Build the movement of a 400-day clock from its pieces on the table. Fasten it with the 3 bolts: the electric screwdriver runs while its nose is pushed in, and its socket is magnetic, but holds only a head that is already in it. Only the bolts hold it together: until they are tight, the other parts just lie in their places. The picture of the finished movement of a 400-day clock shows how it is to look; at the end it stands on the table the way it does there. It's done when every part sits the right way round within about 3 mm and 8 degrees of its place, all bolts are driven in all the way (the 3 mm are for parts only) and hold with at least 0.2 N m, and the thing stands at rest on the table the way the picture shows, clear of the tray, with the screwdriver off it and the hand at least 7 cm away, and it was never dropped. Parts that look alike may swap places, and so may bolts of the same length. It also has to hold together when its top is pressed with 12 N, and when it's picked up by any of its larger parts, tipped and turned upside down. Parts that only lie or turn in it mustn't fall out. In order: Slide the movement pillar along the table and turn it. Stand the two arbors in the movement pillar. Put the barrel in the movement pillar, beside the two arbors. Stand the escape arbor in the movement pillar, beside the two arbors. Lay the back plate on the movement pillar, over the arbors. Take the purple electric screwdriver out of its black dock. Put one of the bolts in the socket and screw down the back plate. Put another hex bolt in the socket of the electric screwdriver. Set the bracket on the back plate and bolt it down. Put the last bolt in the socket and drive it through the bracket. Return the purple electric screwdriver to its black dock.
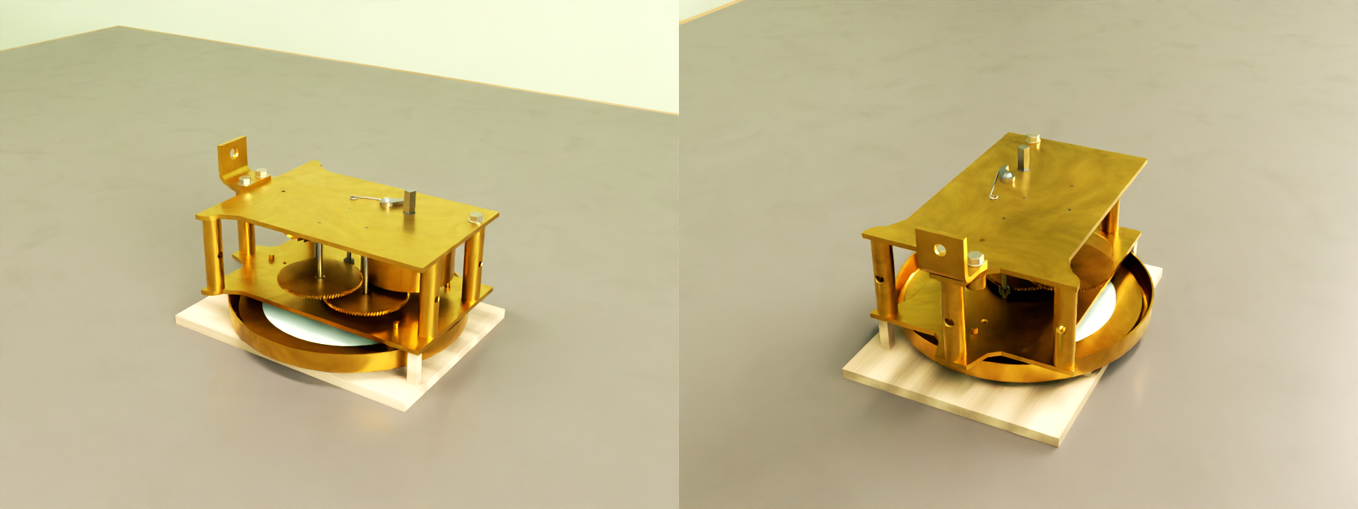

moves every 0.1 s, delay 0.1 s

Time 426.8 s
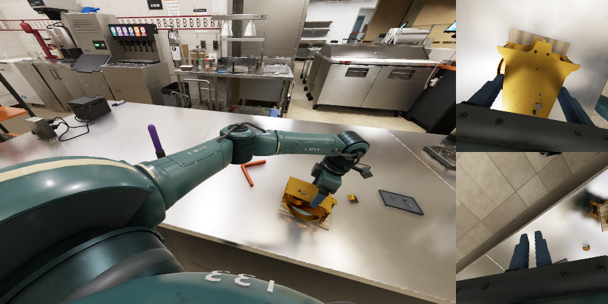C538 R632573259499600498421500562011e626534185 L579617333493600502454498411090e507559329 E538538

L500501500500500499500
hold
hold
hold
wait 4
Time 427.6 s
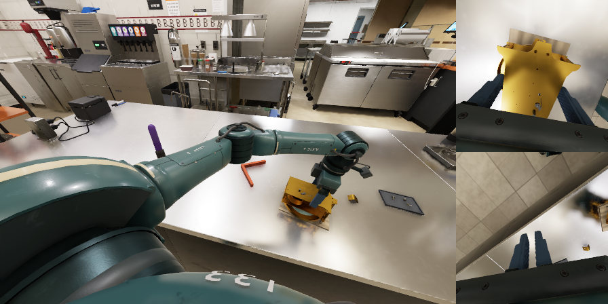C538 R632573259499600498421500562011e626534185 L579617333494600502454499411090e506559329 E538538

hold
hold
hold
hold
L499500500500500501500
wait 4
L500501500500500499500
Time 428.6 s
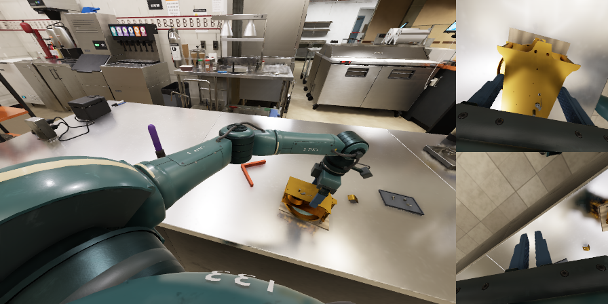C538 R632573259499600498421500562011e626534185 L579617333493600502454499411090e506559329 E538538

hold
hold
hold
hold
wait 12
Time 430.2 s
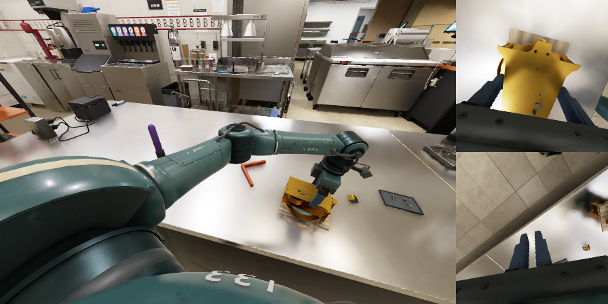C538 R632573259499600498421500562011e626534185 L579617333494600502454499411090e506559330 E538538

hold
hold
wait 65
L500500500497500500500
L500500500495500501500
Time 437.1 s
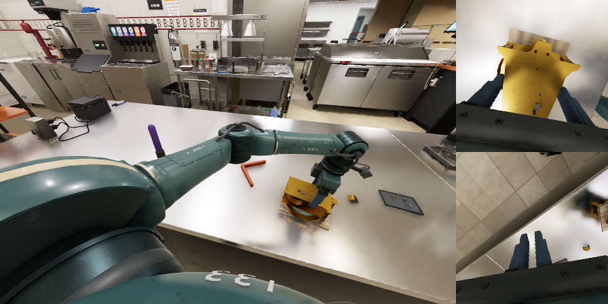C538 R632573259499600498421500562011e626534185 L579617333494600502454499411090e506559330 E538538

L500500500496500501500
hold
hold
hold
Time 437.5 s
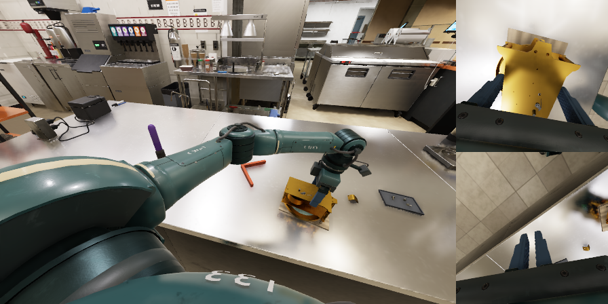C538 R632573259499600498421500562011e626534185 L579617333493600498454495411090e507559329 E538538

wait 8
L500500500
L500498500
hold
L500498501
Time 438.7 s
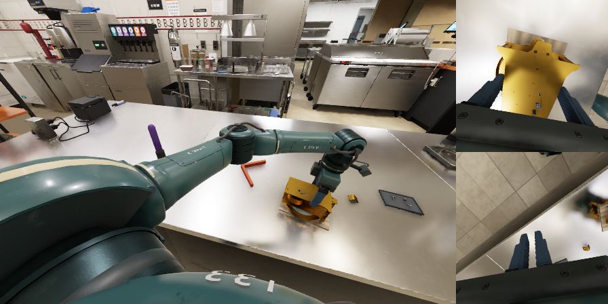C538 R632573259499600498421500562011e626534185 L578617333493600497454494412090e507559329 E538538

hold
hold
hold
hold
hold
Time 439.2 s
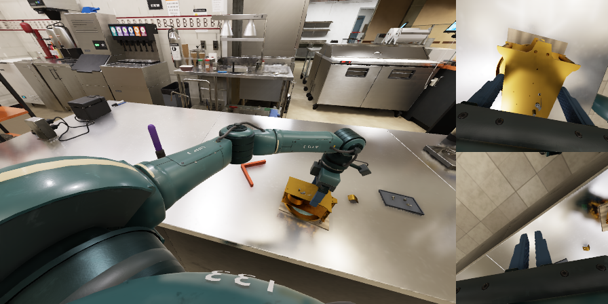C538 R632573259499600498421500562011e626534185 L578617333493600497454494412090e507559329 E538538

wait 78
L500498500
hold
L501498500
L501499500
hold
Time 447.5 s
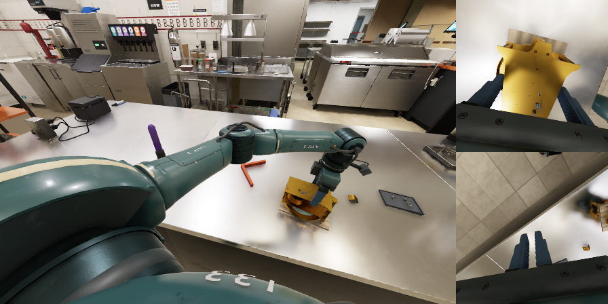C538 R632573259499600498421500562011e626534185 L579616333493600497454494412090e507559329 E538538

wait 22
L500499500
hold
hold
hold
L500500500
hold
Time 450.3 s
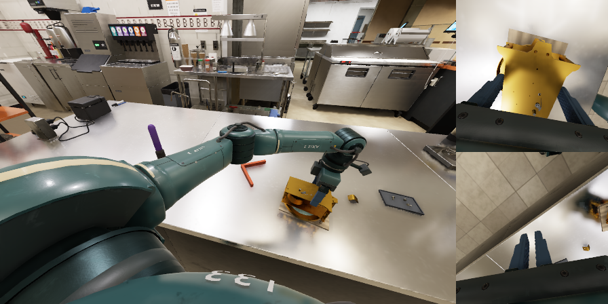C538 R632573259499600498421500562011e626534185 L579617333493600497454494412090e507559329 E538538

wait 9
L500498500
L500497500
L499498500
hold
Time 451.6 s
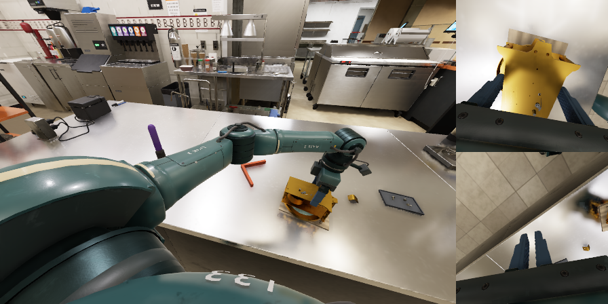C538 R632573259499600498421500562011e626534185 L579617333493600497454494412090e507559329 E538538

hold
hold
hold
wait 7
L501501500
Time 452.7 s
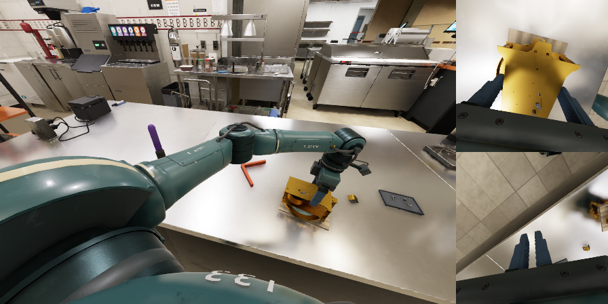C538 R632573259499600498421500562011e626534185 L579617333493600497454494412090e507559329 E538538

L501502500
hold
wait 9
L499500499
L498499499
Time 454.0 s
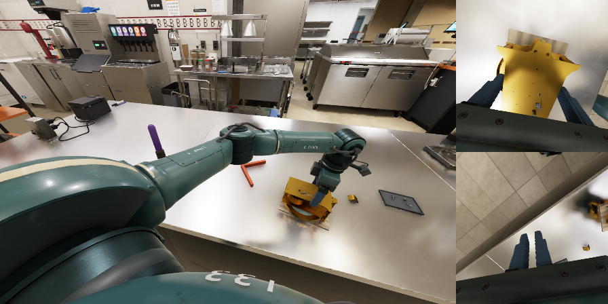C538 R632573259499600498421500562011e626534185 L579617333493600497454494412090e507559329 E538538

L498499499499500500500
hold
hold
hold
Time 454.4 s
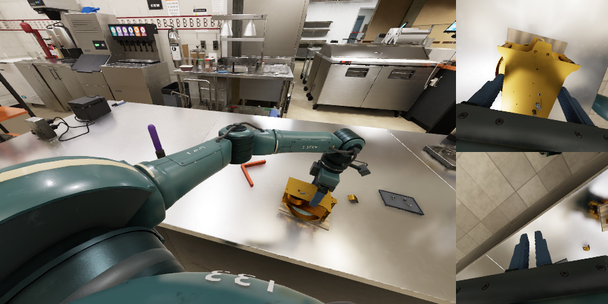C538 R632573259499600498421500562011e626534185 L578617333493600497454494412090e506559329 E538538

hold
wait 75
L499500500501500501500
L500500500503499501500
L500501500504499501500
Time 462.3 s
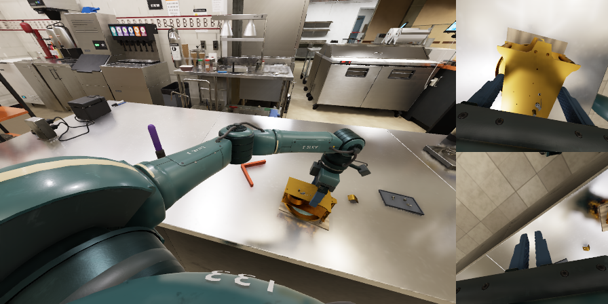C538 R632573259499600498421500562011e626534185 L578617333493600497454494412090e506559329 E538538

L500500500503500502500
L499500500502501502500
hold
hold
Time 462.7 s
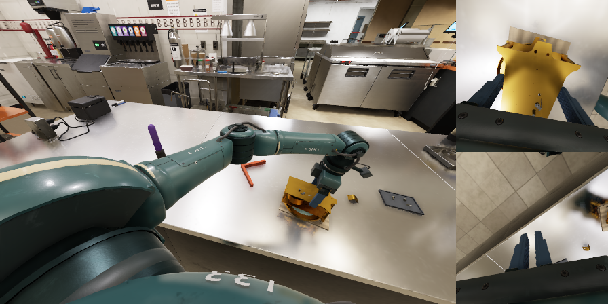C538 R632573259499600498421500562011e626534185 L578617333492600502454498411090e507559329 E538538

hold
hold
hold
L500499499
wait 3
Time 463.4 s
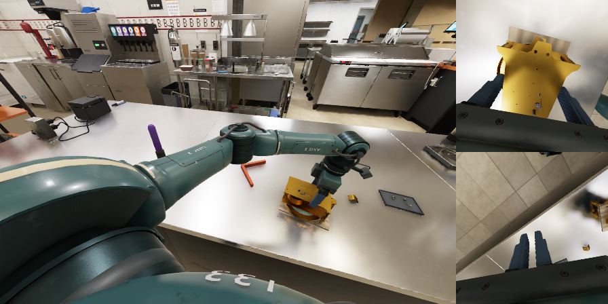C538 R632573259499600498421500562011e626534185 L578617333492600502454498411090e507559329 E538538

hold
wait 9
L501500500500500500500
hold
L500500500
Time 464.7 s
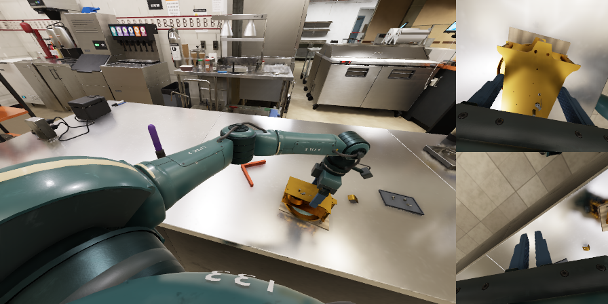C538 R632573259499600498421500562011e626534185 L579617333492600502454498411090e507559329 E538538

L499500500500500499500
hold
L500500500500499499500
hold
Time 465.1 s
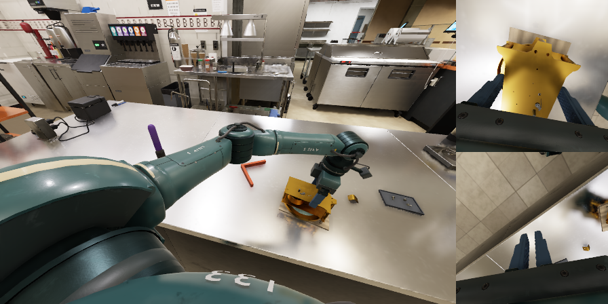C538 R632573259499600498421500562011e626534185 L578618333493600502454499411090e506559329 E538538

L500499500500500500500
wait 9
L500500500500500499500
L499501500500500499514
L499500500500500500512
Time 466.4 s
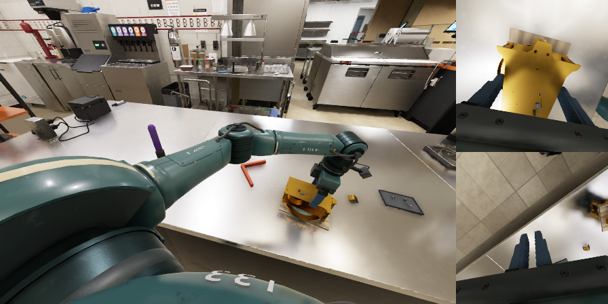C538 R632573259499600498421500562011e626534185 L578618333494600502454499411090e506559330 E538538

L500500500500500500500
hold
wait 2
L500499500
L500495500
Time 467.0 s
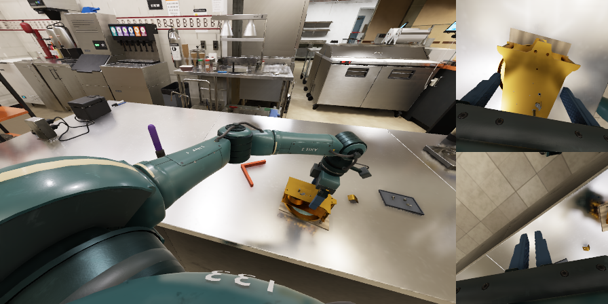C538 R632573259499600498421500562011e626534185 L579618333495600502454500411102e505559330 E538538

L500488500
L500478500
L500475500
L500481499
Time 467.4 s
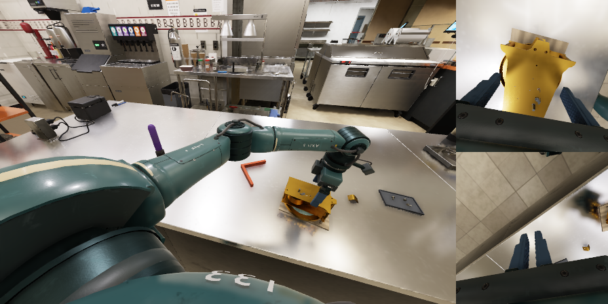C538 R632573259499600498421500562011e626534185 L579612333495600502454500411102e505557330 E538538

L500489499
L500495500
hold
hold
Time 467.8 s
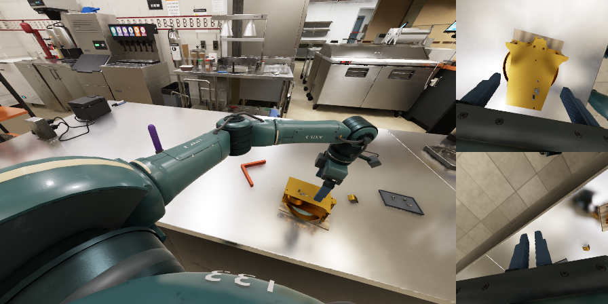C538 R632573259499600498421500562011e626534185 L579607333495600502454500411102e505554331 E538538

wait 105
L500500500500500500493
L499499501
L496499503500499500490
L490496509500497500500
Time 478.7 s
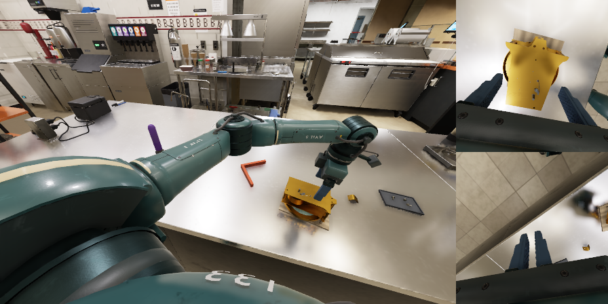C538 R632573259499600498421500562011e626534185 L578607333495600502454500411095e505554331 E538538

L482492515500495500494
L475488523500493499500
L469485529500491499494
L466484531500490499500
